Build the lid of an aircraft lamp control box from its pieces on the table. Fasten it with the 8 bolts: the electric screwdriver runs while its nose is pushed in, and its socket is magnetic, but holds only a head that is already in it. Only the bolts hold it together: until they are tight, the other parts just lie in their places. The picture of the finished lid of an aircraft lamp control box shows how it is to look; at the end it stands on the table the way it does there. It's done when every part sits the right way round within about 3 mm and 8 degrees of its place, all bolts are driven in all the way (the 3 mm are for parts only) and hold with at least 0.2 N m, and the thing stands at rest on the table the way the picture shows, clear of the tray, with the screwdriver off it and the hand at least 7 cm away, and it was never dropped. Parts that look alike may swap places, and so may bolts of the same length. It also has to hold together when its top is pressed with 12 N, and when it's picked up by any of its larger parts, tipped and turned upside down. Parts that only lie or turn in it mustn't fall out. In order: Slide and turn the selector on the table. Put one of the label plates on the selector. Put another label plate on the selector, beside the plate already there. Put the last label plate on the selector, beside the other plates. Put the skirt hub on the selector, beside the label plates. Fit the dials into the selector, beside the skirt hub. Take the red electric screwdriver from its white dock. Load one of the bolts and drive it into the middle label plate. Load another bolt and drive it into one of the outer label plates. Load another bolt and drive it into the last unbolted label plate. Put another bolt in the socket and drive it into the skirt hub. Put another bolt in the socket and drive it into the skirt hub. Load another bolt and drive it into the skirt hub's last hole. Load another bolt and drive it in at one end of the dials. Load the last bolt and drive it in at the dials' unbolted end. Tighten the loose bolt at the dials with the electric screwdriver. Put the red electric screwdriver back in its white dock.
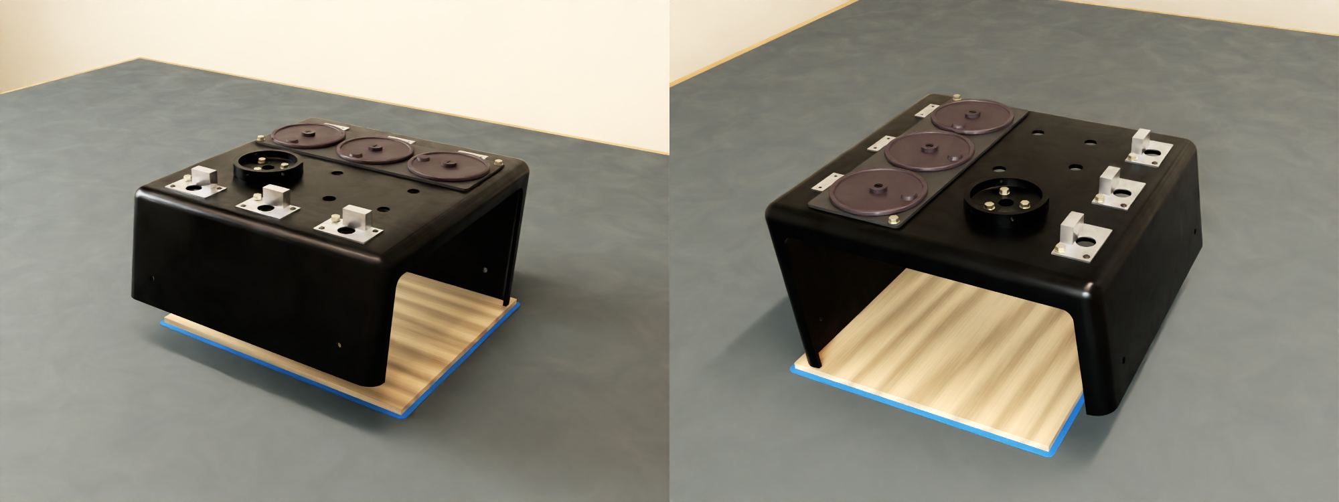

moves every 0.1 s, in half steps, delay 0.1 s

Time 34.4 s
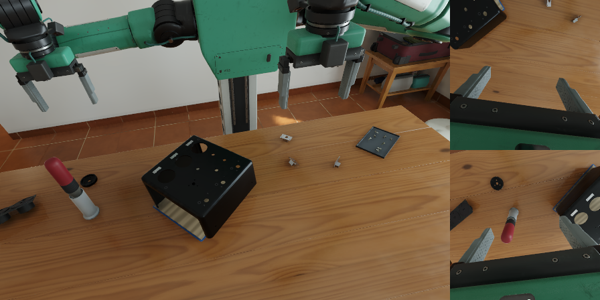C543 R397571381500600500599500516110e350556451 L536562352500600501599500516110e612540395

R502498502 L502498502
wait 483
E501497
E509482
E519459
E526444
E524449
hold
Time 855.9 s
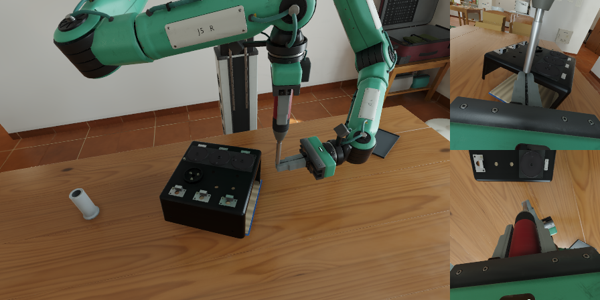C543 R523575360501600500511500599036e431533372 L522614359402508484484500599002e617588450

hold
hold
hold
R498502502
R500498502
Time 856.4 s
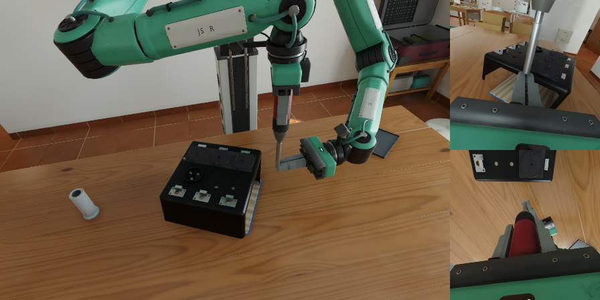C543 R523575360501600500511500599036e431533372 L522614359402508484484500599002e617588450

R500494502
hold
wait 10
R498496502
R498494502 L498496504500500500514
L500496504500500500506
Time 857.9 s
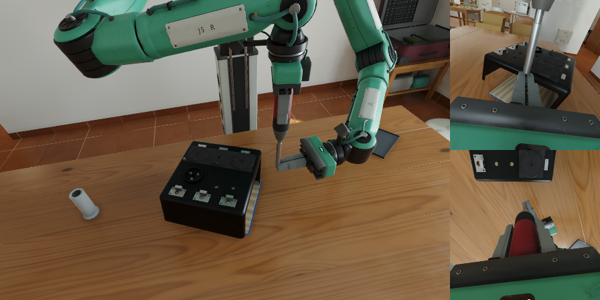C543 R523575360501600500511500599036e431533372 L522614359402508484484500599002e617588450

R500494502 L500498502
R498490502 L500500502
R498484502
R498478504
R498480504
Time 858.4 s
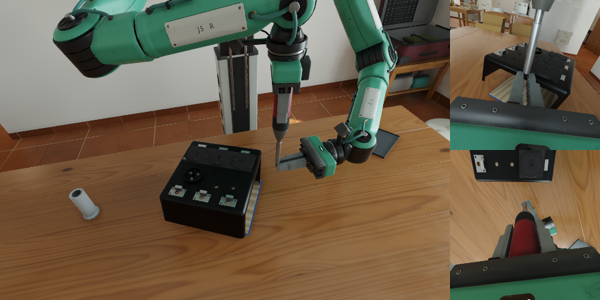C543 R523574360501600500511500599036e431532372 L522613359402508484484500599007e617588450

hold
hold
hold
hold
R500496502
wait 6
R498492502
R498488502
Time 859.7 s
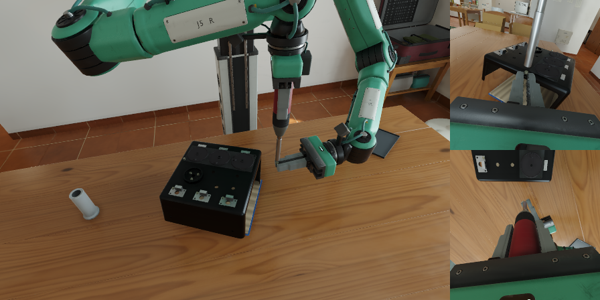C543 R523572360501600500511500599036e431531372 L522613360402508484484500599007e617588450

R502486502
R506490502
hold
hold
hold
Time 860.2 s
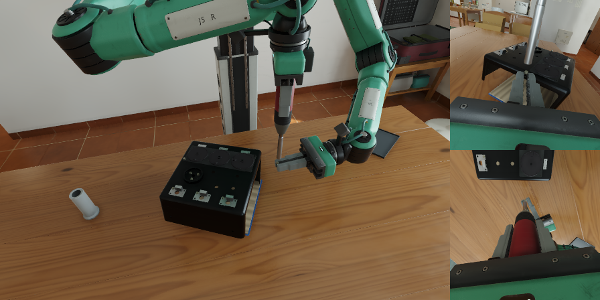C543 R524570360501600500511500599036e432531371 L522613360402508484484500599007e617588450

hold
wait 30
R498500504
R498506504
R496510504
R496508502e496500502
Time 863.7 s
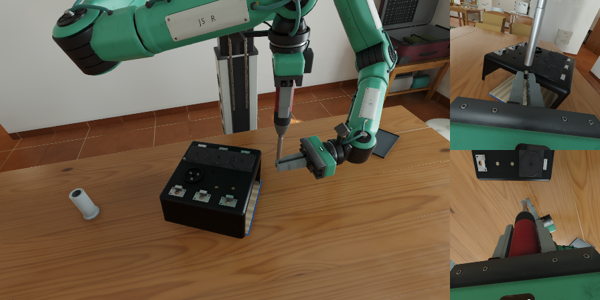C543 R523571360501600500511500599036e432531372 L522613360402508484484500599007e617588450

R496506502
R498504502
R500506504
R500504502
R500504504
